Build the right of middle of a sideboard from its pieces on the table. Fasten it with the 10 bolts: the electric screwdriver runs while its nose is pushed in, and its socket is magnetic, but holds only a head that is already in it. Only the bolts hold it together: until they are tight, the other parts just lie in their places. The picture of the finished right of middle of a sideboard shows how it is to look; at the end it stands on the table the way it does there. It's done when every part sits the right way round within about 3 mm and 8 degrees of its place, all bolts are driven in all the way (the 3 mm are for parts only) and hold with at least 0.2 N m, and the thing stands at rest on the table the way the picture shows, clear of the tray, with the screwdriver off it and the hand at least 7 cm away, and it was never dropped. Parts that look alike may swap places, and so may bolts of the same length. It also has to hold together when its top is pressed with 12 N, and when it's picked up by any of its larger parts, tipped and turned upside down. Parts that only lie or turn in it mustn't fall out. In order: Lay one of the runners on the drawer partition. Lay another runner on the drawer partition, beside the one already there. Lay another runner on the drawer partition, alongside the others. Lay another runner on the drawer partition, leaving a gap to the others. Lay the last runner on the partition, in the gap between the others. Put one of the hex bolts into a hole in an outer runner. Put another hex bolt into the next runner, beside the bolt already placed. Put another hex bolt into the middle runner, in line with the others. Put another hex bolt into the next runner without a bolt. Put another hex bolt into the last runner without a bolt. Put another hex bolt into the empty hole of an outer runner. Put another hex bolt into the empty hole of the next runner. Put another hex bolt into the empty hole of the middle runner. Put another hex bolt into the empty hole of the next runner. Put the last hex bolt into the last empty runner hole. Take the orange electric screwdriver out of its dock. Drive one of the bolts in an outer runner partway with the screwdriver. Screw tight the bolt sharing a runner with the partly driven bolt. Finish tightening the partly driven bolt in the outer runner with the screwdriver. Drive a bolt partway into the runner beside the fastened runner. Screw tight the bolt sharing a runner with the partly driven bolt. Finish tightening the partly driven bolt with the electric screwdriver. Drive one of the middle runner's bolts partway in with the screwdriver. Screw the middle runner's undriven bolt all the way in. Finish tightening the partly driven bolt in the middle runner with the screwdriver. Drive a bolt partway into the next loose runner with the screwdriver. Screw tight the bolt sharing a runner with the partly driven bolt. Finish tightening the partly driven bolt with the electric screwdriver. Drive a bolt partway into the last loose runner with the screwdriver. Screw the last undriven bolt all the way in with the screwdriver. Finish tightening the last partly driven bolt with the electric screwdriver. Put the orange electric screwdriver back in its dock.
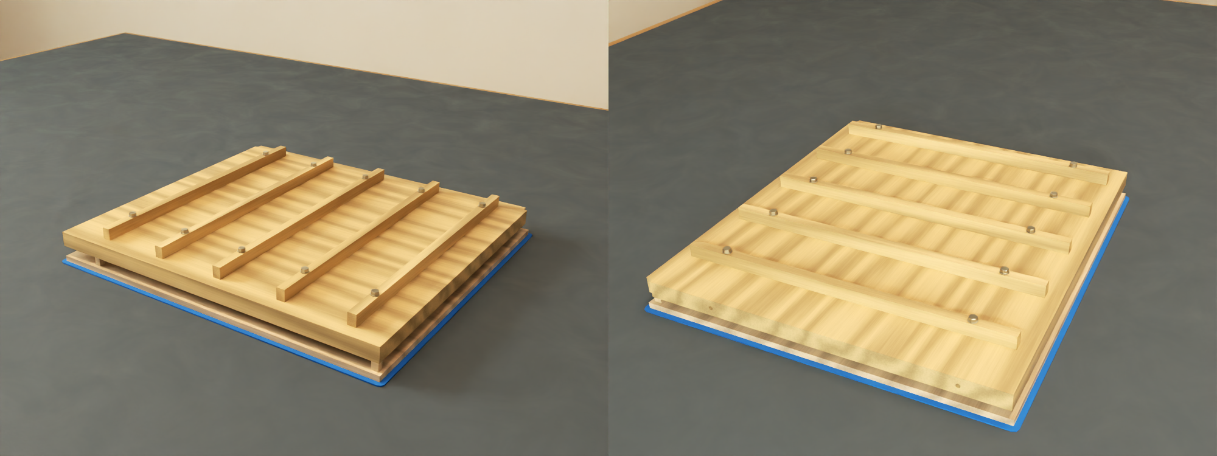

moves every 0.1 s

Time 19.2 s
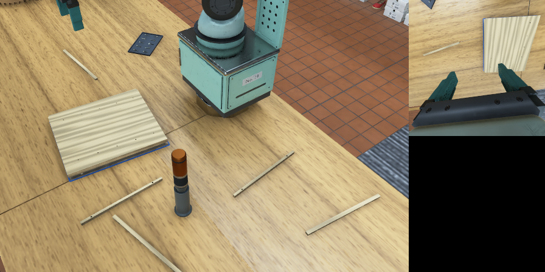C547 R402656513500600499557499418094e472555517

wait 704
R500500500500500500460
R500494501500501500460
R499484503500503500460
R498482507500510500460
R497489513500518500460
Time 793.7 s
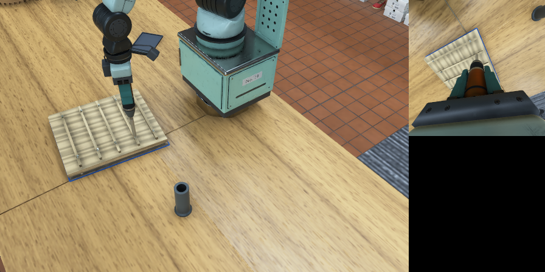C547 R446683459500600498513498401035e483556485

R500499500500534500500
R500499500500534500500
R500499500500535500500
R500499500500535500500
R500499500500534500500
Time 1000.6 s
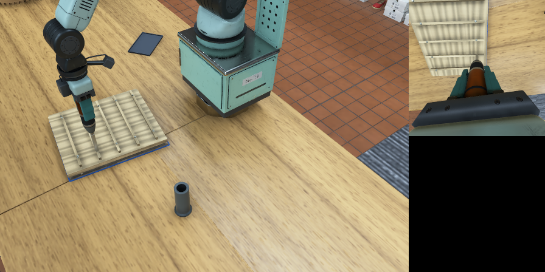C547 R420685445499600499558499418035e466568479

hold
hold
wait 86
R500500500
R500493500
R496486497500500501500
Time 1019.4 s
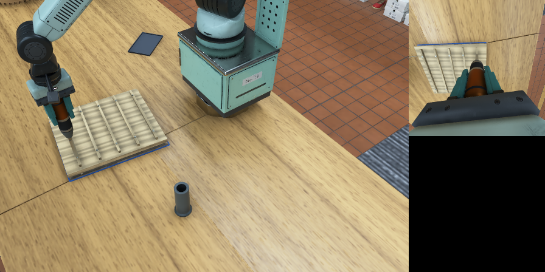C547 R407683438499600500418500443035e468578464

hold
hold
hold
hold
hold
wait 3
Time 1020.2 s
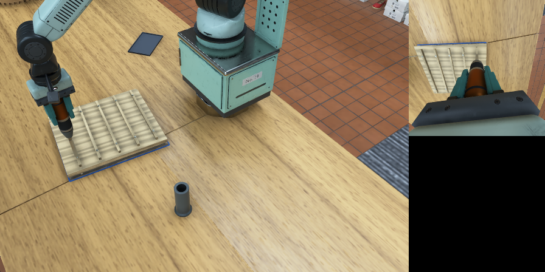C547 R407683438499600500418499442035e468578464

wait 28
R500500500
hold
R500501500
R500502500
R500503500
R500504500
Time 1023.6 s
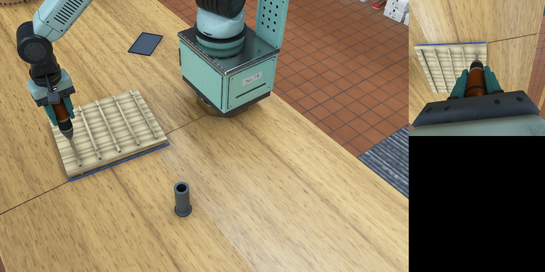C547 R407683438499600500418500442035e468578464

hold
R500503500
hold
R501503500
hold
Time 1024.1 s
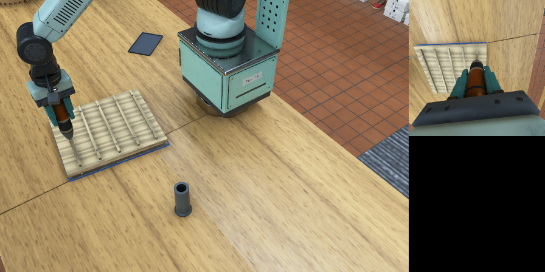C547 R407684438499600500418500442035e468578464

R501504500
R500504500
hold
hold
hold
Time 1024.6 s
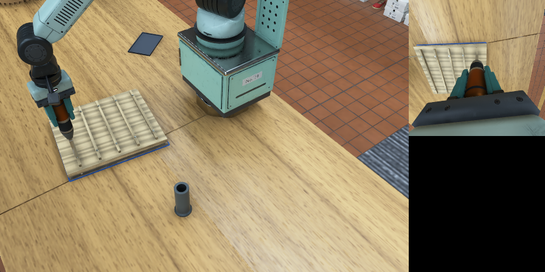C547 R407684438499600500418500442035e468578464

hold
hold
hold
hold
R500503500
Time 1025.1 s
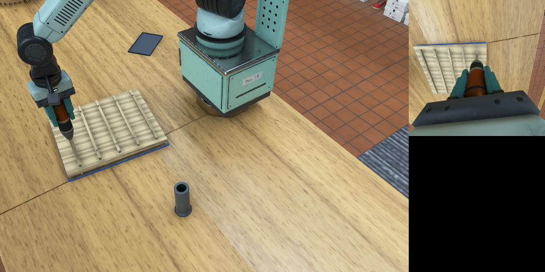C547 R407684438500600500418500442035e468578464

hold
hold
R500503500
hold
hold
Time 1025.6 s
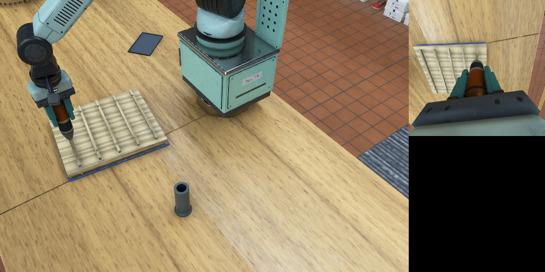C547 R406684438500600500418500442035e468578464

hold
hold
R500503500
hold
hold
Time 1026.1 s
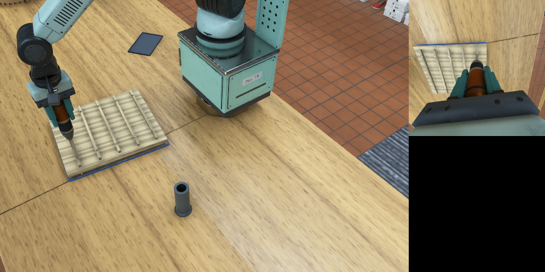C547 R406684438500600500418500442035e468578464

hold
hold
hold
hold
hold
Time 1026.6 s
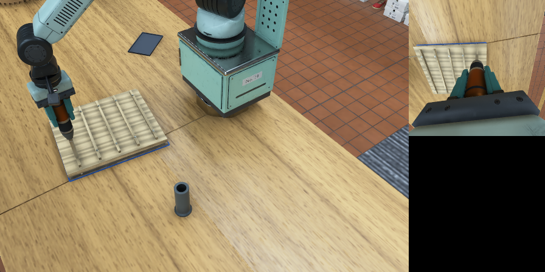C547 R406684438500600500418500442035e468578464

hold
hold
hold
hold
hold
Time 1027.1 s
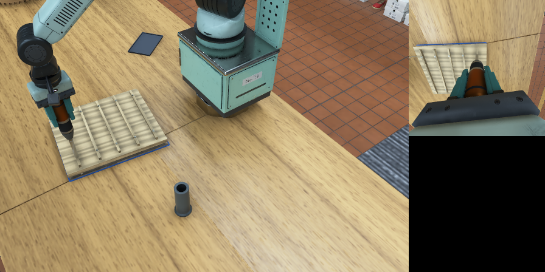C547 R406685438500600500418500442035e468578464

hold
hold
hold
hold
hold
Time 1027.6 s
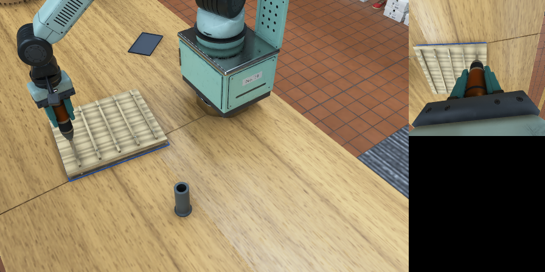C547 R406685438500600500418500442035e468578464

hold
hold
hold
hold
hold
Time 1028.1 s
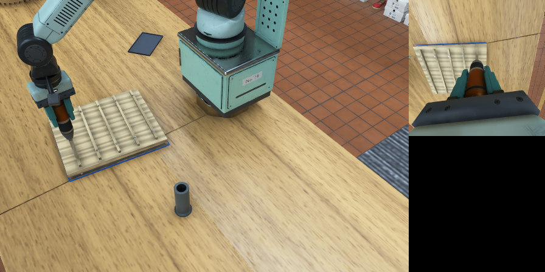C547 R406685438500600500418500442035e468578464

hold
hold
hold
hold
hold
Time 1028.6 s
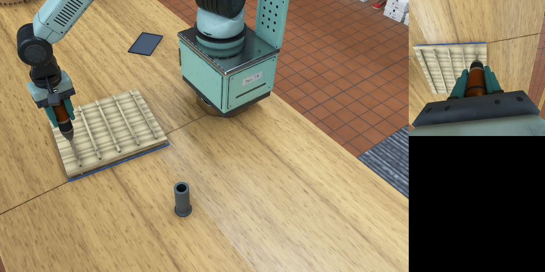C547 R406685438500600500418500442035e468578464

hold
hold
hold
hold
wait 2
R501499500
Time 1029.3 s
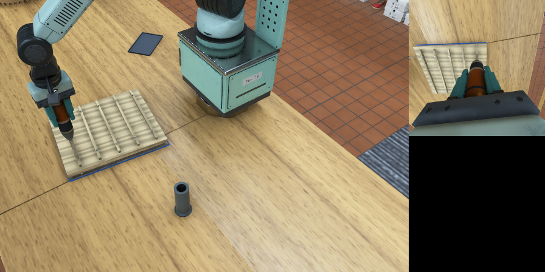C547 R406685438500600500418500442035e468578464

R501493501
R499487504
R496479508
R491481518
R485485531499500500500
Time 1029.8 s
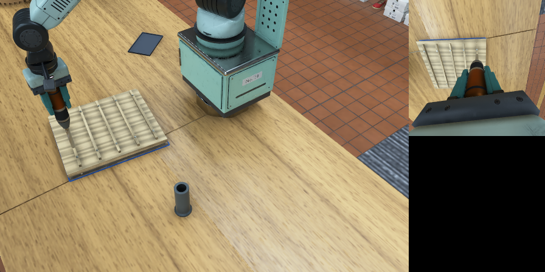C547 R404677444499600500418499442035e469575467

R481490540
R479492543499500501500
R480496544499500501500
R480499542499500501500
R481501541499500501500
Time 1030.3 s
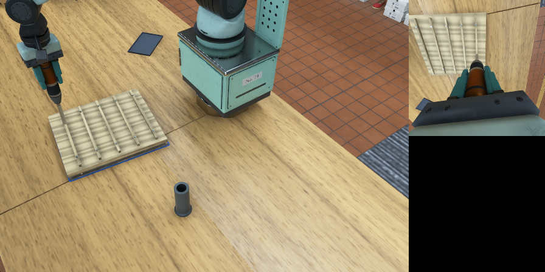C547 R393675467498600498418497442035e462571479

R482504541
R485505534499500500500
R487506528
R492507518
R496509509
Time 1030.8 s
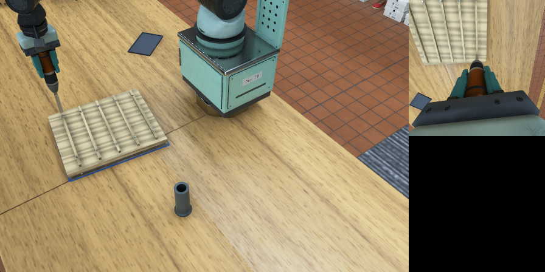C547 R387679482498600496418496443035e455573486

R498508504
R499505501
R499502500
hold
R500499500
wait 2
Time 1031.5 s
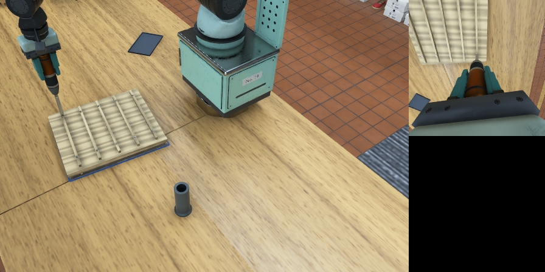C547 R386682482498600497418496442035e453574486

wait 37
R500500499
R500501499
hold
hold
hold
hold
hold
hold
hold
hold
hold
hold
hold
hold
hold
hold
hold
hold
hold
hold
hold
hold
hold
hold
hold
hold
R500500500
R500501500
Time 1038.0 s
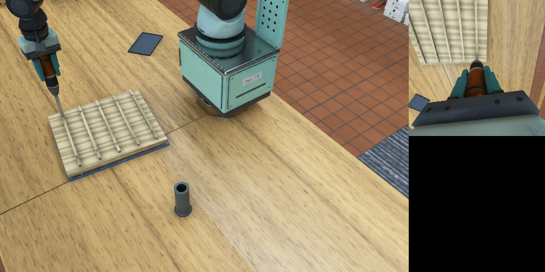C547 R386682482498600497418496442035e453575486

R500502500
hold
R500500500500497501500
R500499500500484501500
R500499501501471500500
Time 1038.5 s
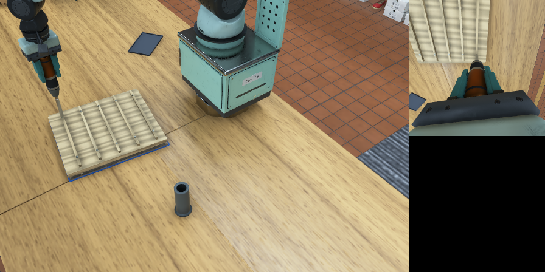C547 R386683482497600496424495435035e452575487

R500499500501466500500
R500499499502466501500
R499499498502465500500
R499499498502465500500
R499499499502465500500
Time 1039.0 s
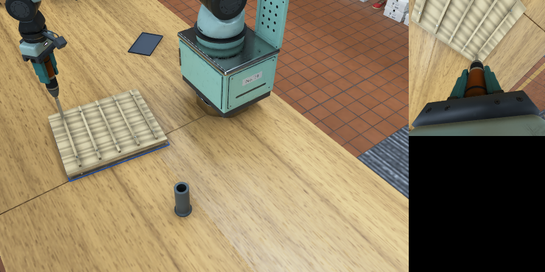C547 R386683481498600498479497402035e450574492

R499499499502465500500
R498499498501466499500
R498499498501466499500
R499499499501465500500
R500499500500468500500
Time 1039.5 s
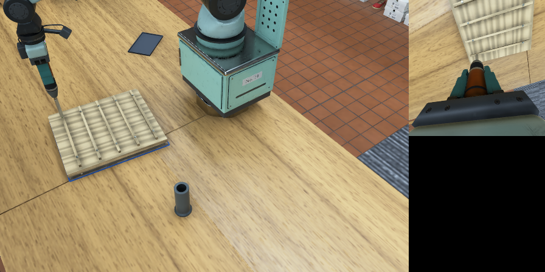C547 R385683481500600499544499410035e448575496

R500499500500482500500
hold
hold
hold
R500499500500500500500
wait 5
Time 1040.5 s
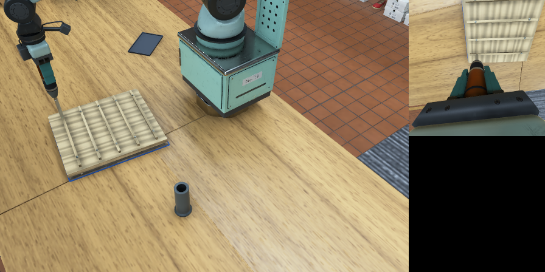C547 R385683481500600499557499418035e448575498

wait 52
R500500500
R500501500
R500502500
R500503500
R500504500
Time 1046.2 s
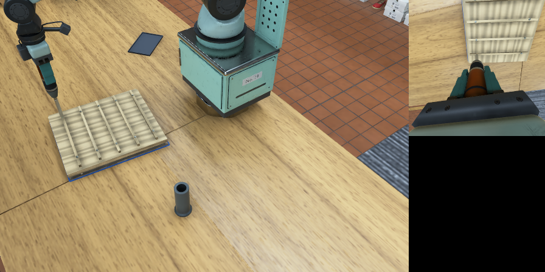C547 R385683481500600499557499418035e448575498

R500504500
R500504500
hold
R500504500
hold
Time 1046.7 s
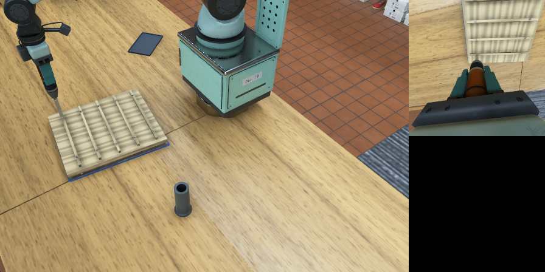C547 R385684481500600499557499418035e447575498

hold
hold
hold
hold
hold
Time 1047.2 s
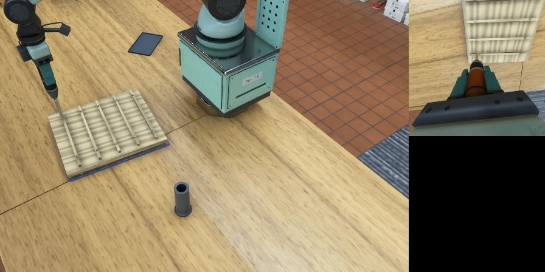C547 R385684481500600499557499418035e447576498

hold
hold
hold
hold
R500504500
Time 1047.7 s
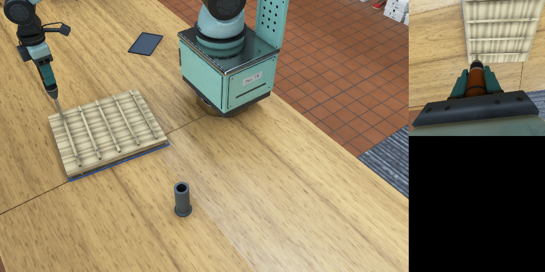C547 R385684481500600499557499418035e447576498

hold
hold
hold
hold
hold
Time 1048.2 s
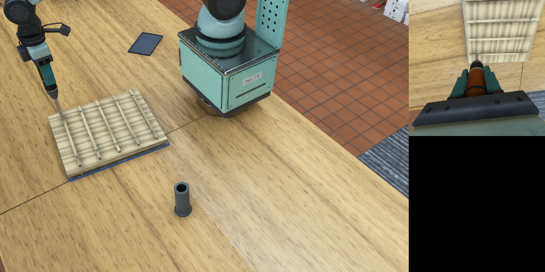C547 R385684481500600499557499418035e447576498

hold
hold
hold
R501503500
R501504500
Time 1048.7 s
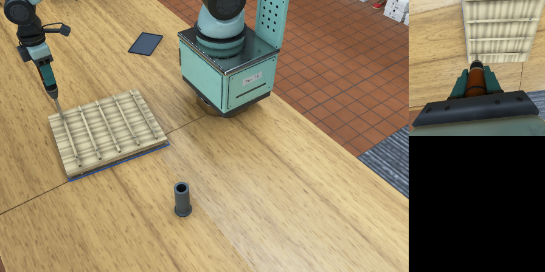C547 R385684481500600499557499418035e447576498

hold
hold
hold
hold
hold
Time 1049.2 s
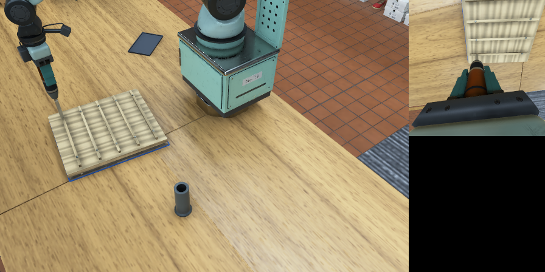C547 R385685481500600499557499418035e447576497

hold
R501504500
hold
hold
hold
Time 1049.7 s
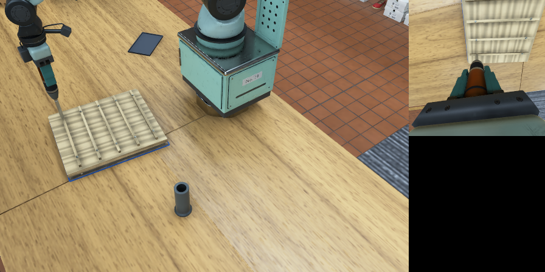C547 R385685481500600499557500418035e447576497

hold
hold
R500504500
hold
hold
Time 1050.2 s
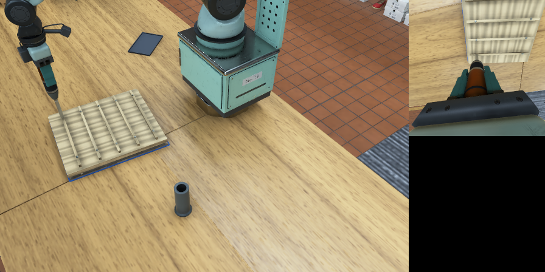C547 R385685481500600499557499418035e447576497

hold
hold
hold
hold
hold
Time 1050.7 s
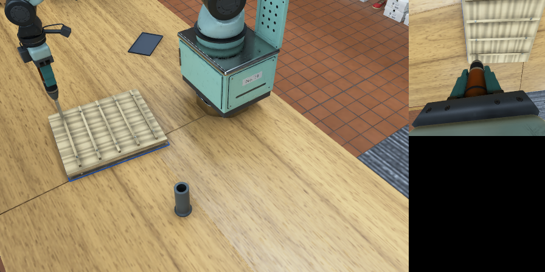C547 R385685481500600499557499418035e447576497

hold
R500504500
hold
hold
hold
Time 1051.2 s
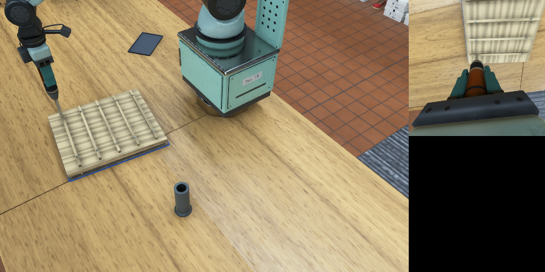C547 R385685481500600499557499418035e447576497

hold
hold
hold
hold
hold
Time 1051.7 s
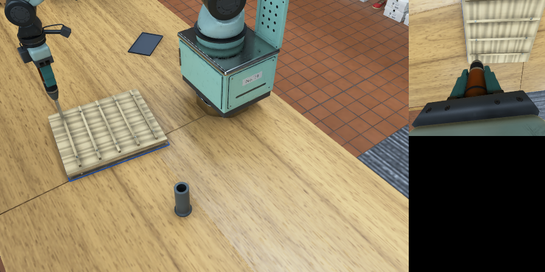C547 R385685481500600499557499418035e447576497

R500504500
hold
hold
hold
hold
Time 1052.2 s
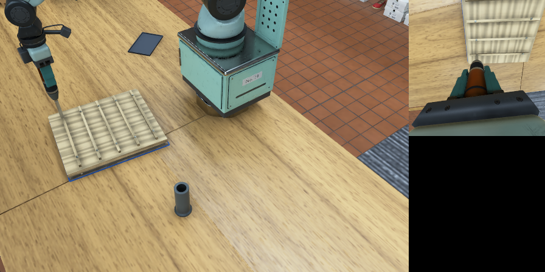C547 R385686481500600499557499418035e447576497

hold
hold
hold
hold
hold
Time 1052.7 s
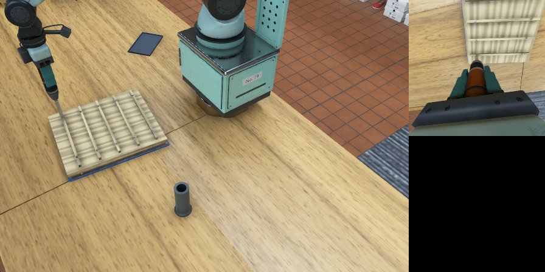C547 R385686481500600499558499418035e447576497

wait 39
R500502500
R500497500
R501490499
R504484492
R509478483
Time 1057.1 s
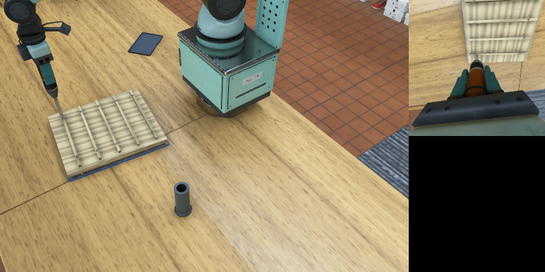C547 R386682479500600499557499418035e449574497

R515482470
R520488459
R523493453
R524496453
R524501454
